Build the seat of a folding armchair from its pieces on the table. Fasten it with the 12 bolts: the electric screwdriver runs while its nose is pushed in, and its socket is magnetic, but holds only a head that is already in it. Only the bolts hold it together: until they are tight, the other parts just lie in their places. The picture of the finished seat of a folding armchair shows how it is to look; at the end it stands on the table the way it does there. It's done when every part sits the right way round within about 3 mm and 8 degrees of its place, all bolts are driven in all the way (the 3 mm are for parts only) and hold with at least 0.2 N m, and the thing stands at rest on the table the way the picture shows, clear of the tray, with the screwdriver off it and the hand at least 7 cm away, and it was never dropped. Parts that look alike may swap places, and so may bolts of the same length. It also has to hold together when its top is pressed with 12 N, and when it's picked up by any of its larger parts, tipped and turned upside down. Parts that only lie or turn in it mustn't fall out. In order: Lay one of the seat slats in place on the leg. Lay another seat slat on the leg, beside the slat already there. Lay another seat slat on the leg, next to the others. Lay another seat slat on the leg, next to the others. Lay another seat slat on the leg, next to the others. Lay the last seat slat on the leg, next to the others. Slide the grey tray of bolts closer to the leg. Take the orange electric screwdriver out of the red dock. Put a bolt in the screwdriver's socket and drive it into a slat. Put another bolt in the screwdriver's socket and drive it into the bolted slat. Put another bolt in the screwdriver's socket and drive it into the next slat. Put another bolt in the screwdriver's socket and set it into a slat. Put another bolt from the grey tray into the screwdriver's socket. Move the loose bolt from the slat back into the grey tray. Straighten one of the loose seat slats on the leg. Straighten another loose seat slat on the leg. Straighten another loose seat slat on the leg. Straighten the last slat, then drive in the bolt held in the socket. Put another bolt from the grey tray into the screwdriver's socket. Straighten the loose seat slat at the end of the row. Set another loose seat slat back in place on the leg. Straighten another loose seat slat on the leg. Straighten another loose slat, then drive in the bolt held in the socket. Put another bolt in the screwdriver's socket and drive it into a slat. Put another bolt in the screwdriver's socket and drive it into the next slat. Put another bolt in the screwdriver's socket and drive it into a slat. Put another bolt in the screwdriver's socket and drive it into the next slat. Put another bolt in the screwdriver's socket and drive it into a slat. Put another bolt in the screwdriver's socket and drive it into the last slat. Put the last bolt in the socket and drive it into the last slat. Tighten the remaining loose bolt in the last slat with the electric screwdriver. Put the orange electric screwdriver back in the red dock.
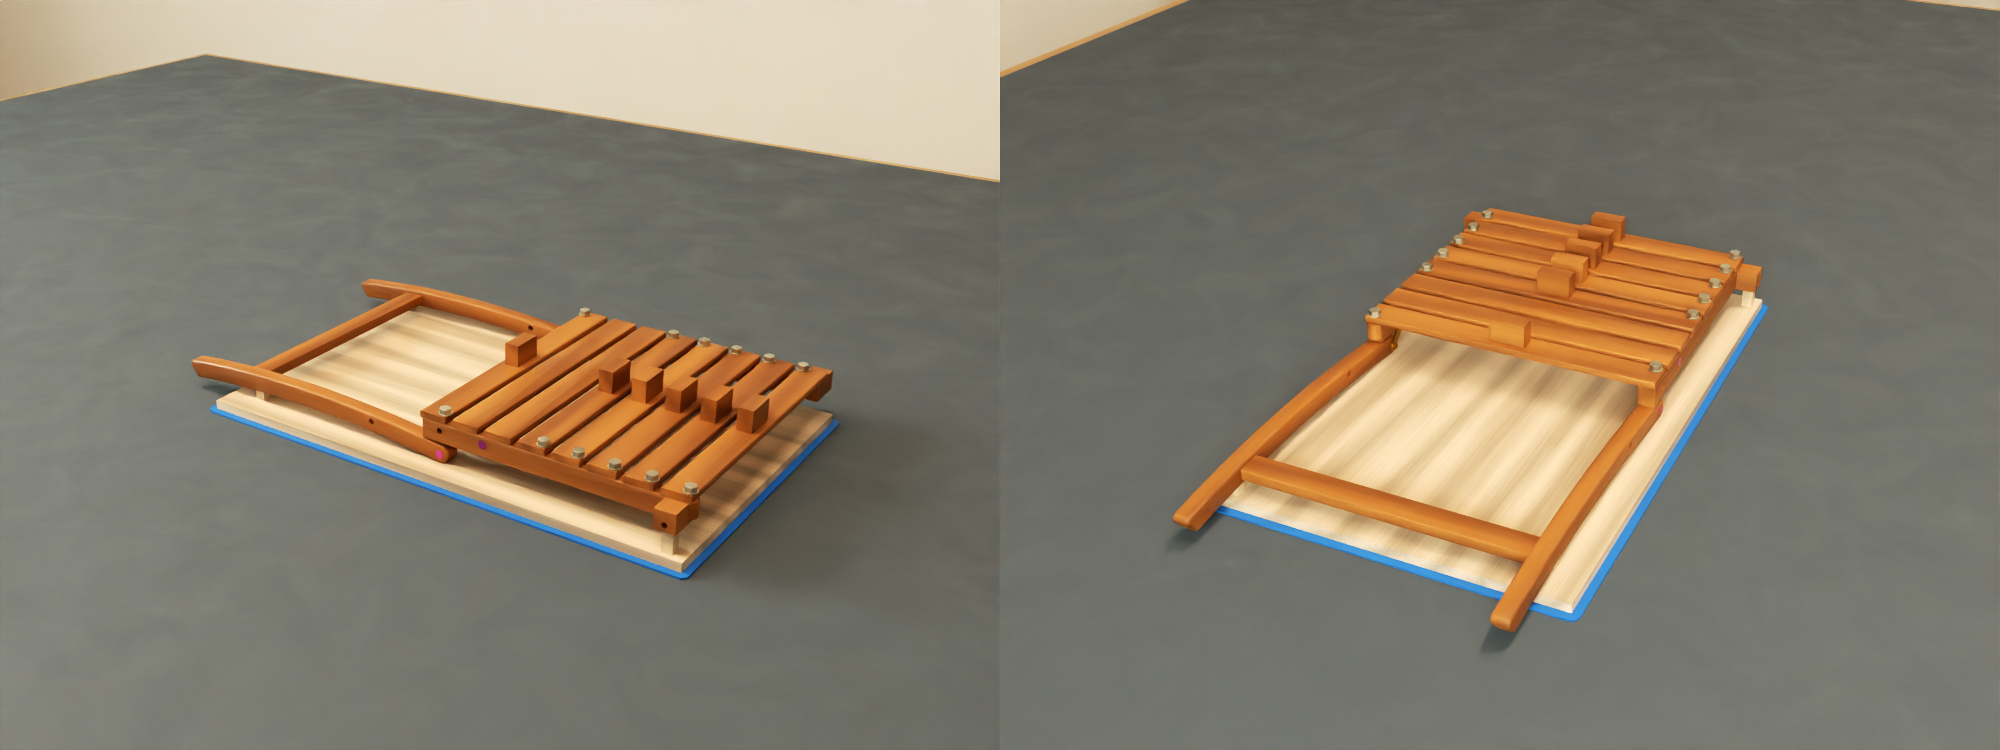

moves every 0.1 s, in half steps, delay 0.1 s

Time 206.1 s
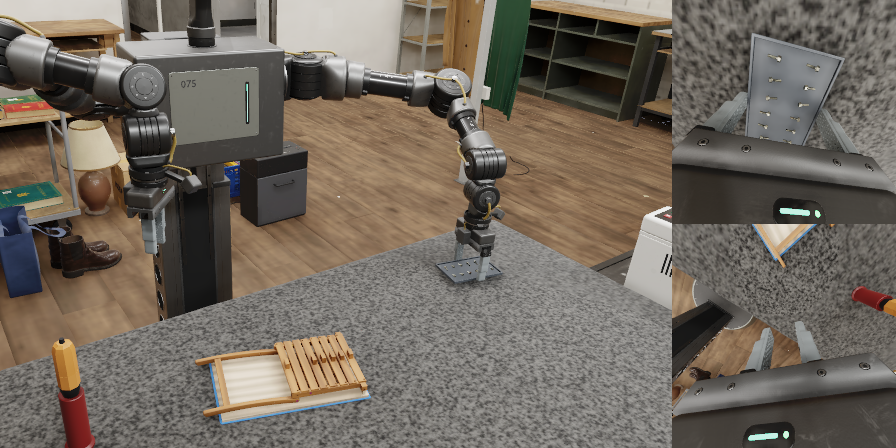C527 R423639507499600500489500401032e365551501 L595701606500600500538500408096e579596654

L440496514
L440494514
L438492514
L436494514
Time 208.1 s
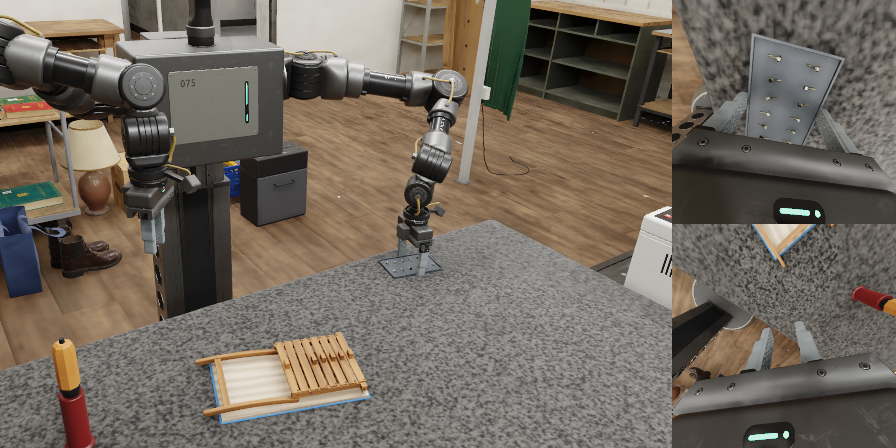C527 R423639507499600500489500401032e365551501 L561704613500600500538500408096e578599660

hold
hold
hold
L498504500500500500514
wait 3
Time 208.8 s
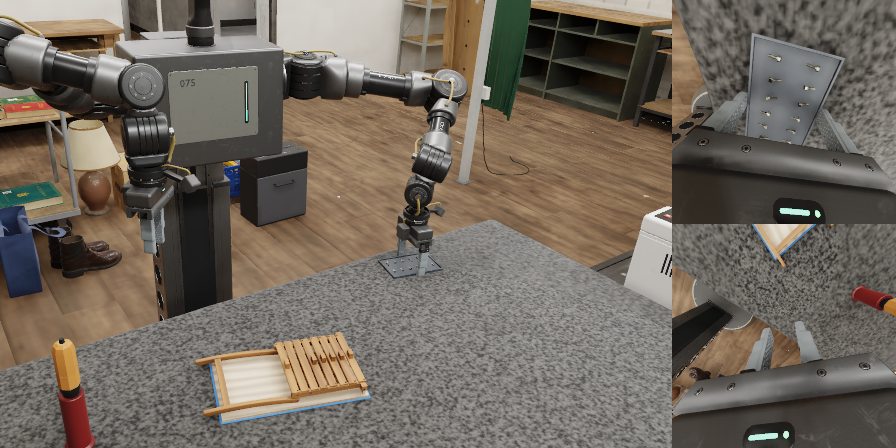C527 R423639507499600500489500401032e366551501 L561704613500600500538500408110e578599660

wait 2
L500500500
L500492500
L500482498
L498468498e502480502
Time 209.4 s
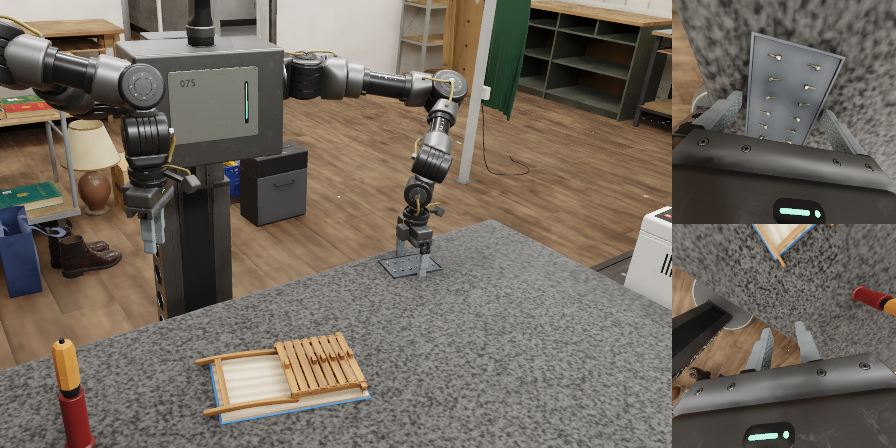C527 R423639507499600500489500401032e365551501 L561703613500600500538500408110e578598660

L498464498
L498468498
L498478500
hold
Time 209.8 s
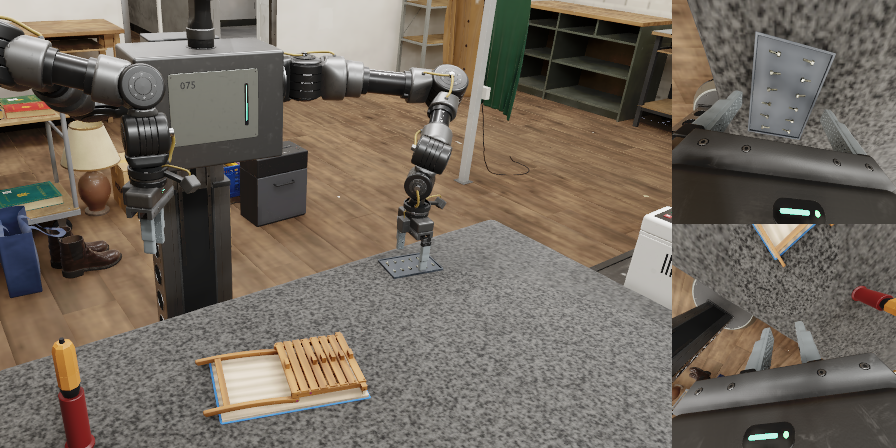C527 R423639507499600500489500401032e365551501 L560697612500600499538500408110e578595661

hold
hold
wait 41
R500500500500500500530
R497498492
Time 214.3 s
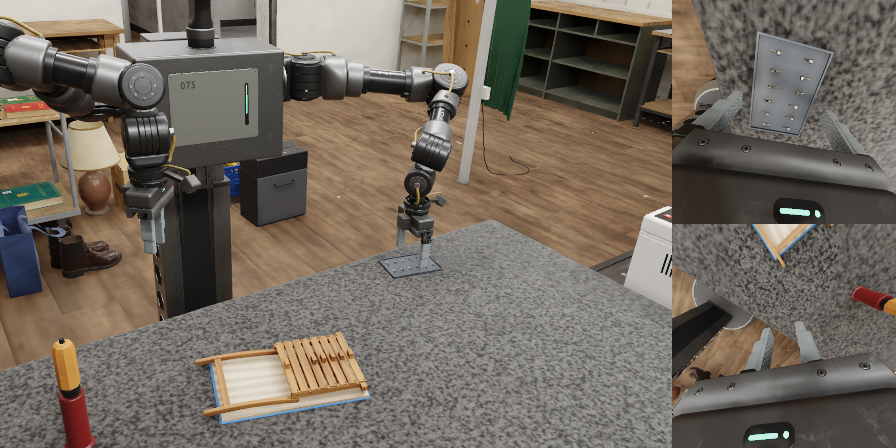C527 R423639507499600500489500401032e365551501 L560696612500600500538500408110e578595661

R492494481e492488503
R482488458500502500500e483476510
R472484437
R468484418500504500500
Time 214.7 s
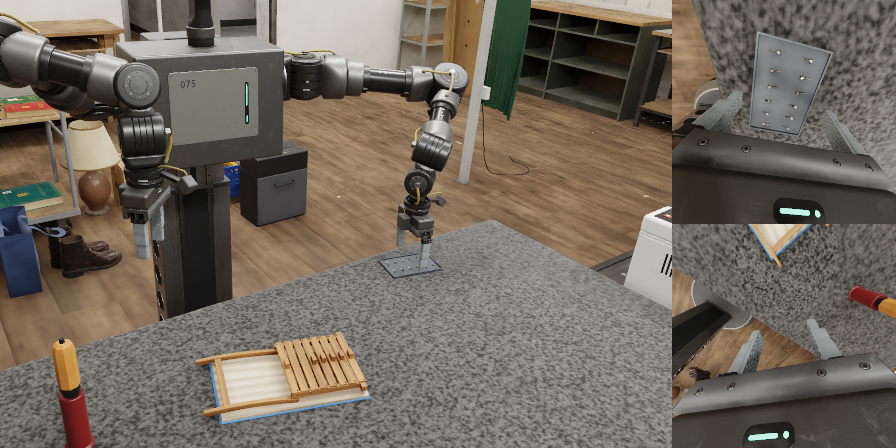C527 R420638501499600500489500401062e362548502 L560696612500600500538500408110e578594661

R467488408500506500500
R467496404500506500500
R469504408498506500500e494506497
R470506419
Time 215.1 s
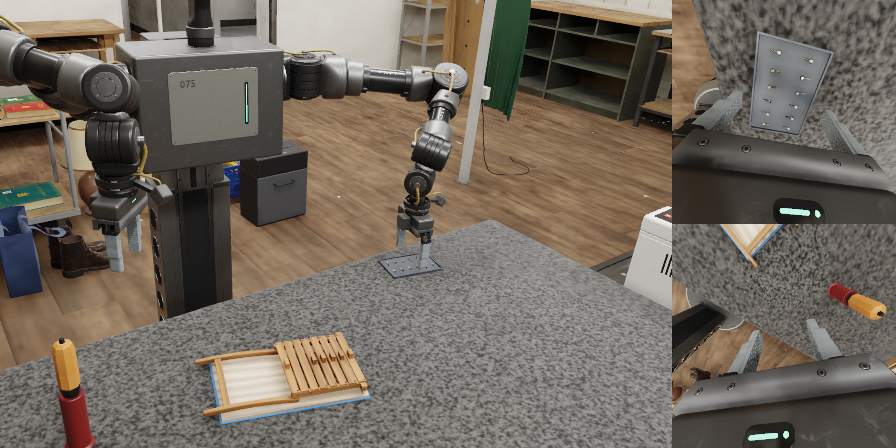C527 R414636483499600501485501401062e359550502 L560696612500600500538500408110e578594661

R473506429498502500500
R474508435498502500500
R474508435
R474508435
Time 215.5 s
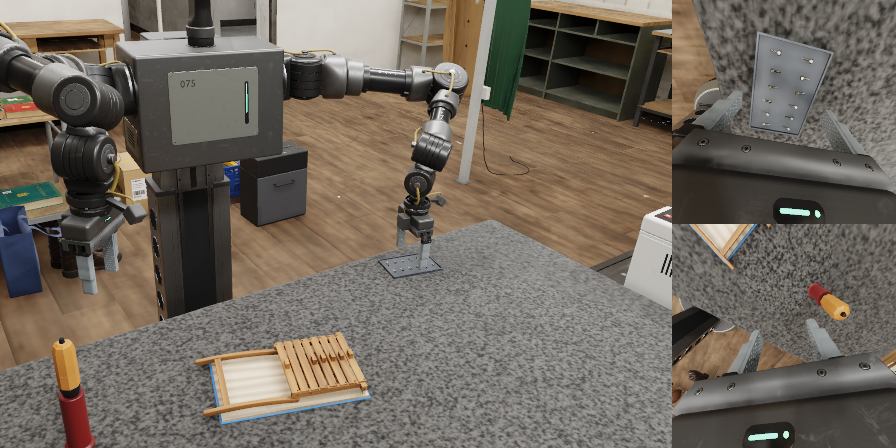C527 R409637469500600501483501401062e359552501 L560696612500600500538500408110e578594661

R474506435
R476506437
R478506439
R481506448
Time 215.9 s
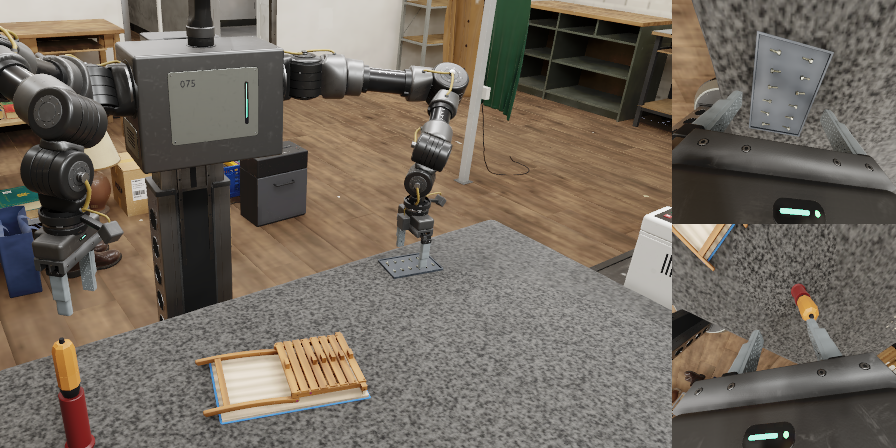C527 R404639456500600501483501401062e364554499 L560696612500600500538500408110e578594661

R488506461
R492504477
hold
hold
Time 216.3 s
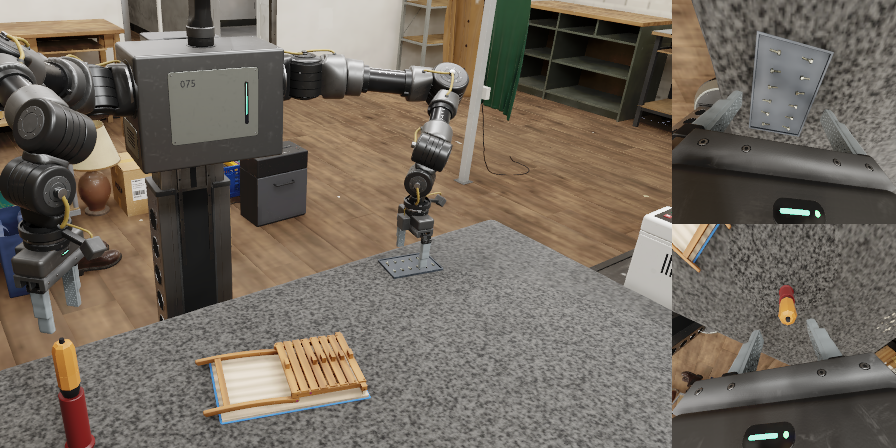C527 R402640449500600501483500401062e367556499 L560696612500600500538500408110e578594661

R500500500
hold
hold
hold
hold
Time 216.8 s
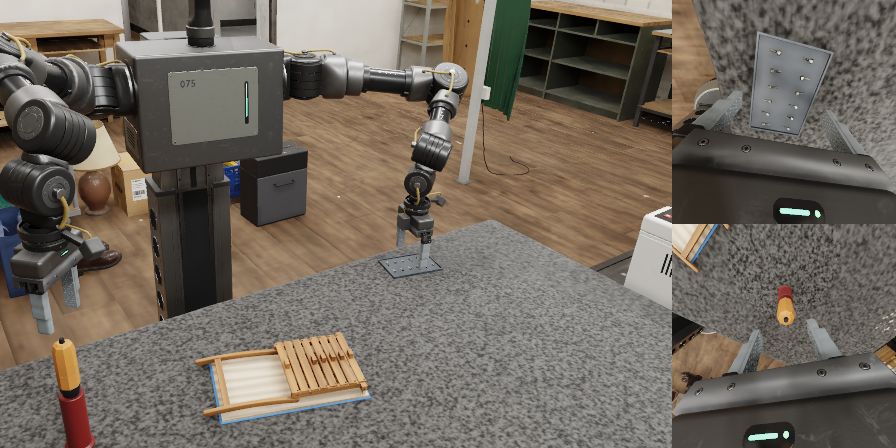C527 R402640449499600500483500401062e367556499 L560696612500600500538500408110e578594661

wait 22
R500502500500498500500
R500510500500490500500
R500522500500480500500
R498536500500470500500
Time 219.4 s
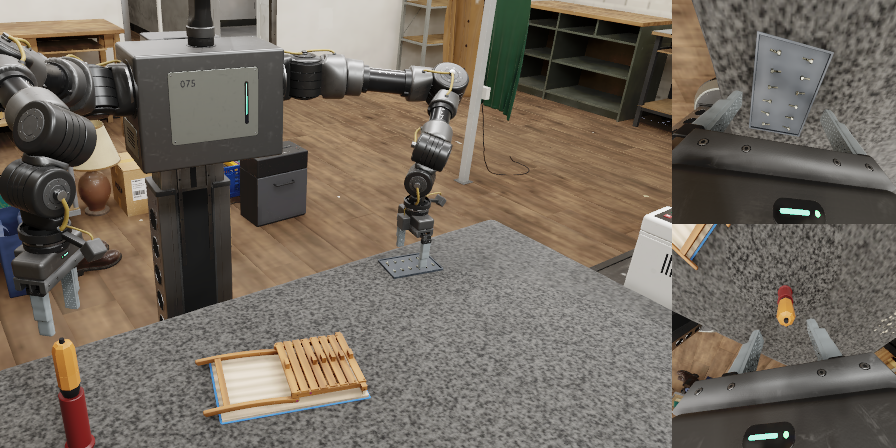C527 R402642449499600500490500401062e367557498 L560696612500600500538500408110e578594661

R498548500500470500500e489536489
R498560500500482500500
R498570498
R498576498e493560485
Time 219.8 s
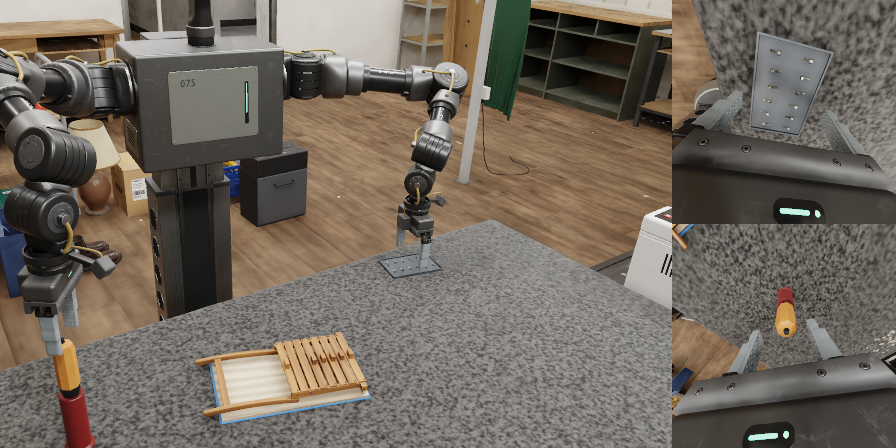C527 R401653449499600500504500400062e366565496 L560696612500600500538500408110e578594661

R500570498
R500556500
R500536500
hold
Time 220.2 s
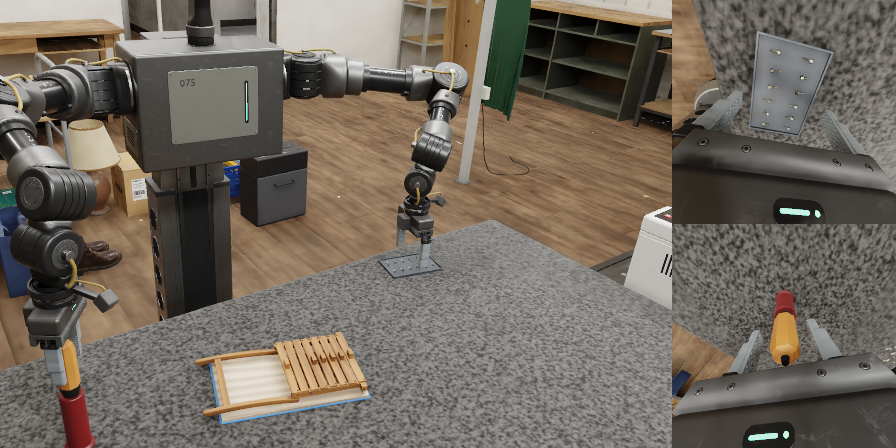C527 R401665449499600500503500400062e366573494 L560696612500600500538500408110e578594661

hold
hold
R500500500500498500460
R500500500500498500460
R500500500500500500460
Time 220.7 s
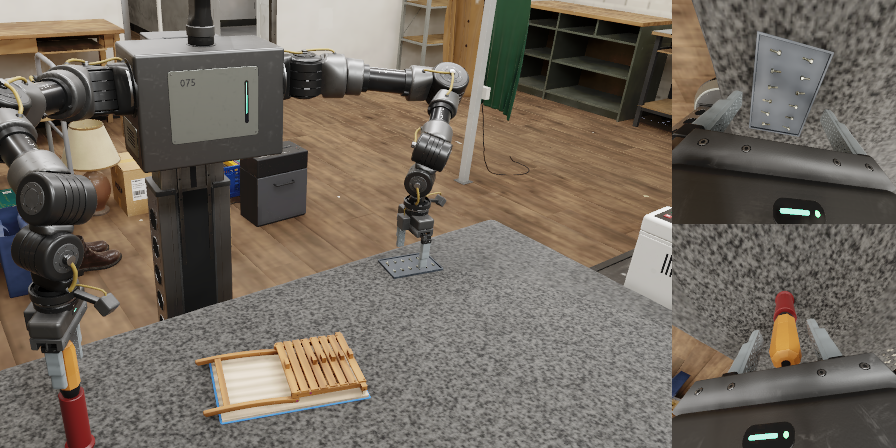C527 R401665449499600500504500400062e366574494 L560696612500600500538500408110e578594661

R500500500500500500460
R500500500500500500461
R500500504500500500500
hold
